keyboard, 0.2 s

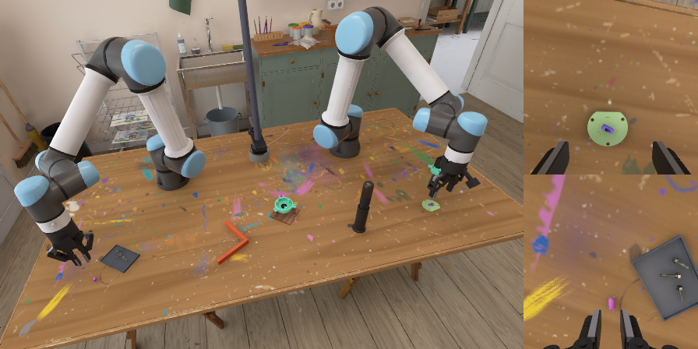R -617 758 557, 5 100 -7, 82 0 57, 19. L 607 751 786, -1 100 -1, -92 -1 -38, 76. Camera 853, -4 63 78, 100 6 0

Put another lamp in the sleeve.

R> f1
